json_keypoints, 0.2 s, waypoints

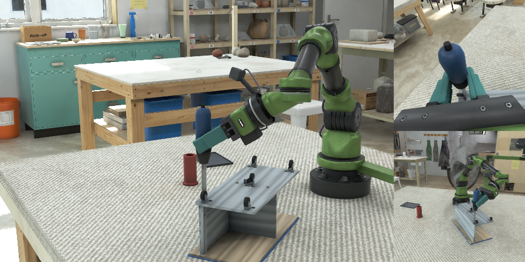R 537 170 250, 57 -63 -53, -74 -67 0, 32. Camera 1087 1149 540, -46 -85 -23, -88 48 -2
{"arm": {"points": [469.4, 245.4, 313.9, 556.8, 187.2, 250.1, 517.8, 152.3, 250.1]}}

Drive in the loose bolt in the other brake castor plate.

{"arm": {"points": [468.3, 244.4, 314.8, 544.7, 176.6, 251.2, 529.8, 162.9, 251.0]}}
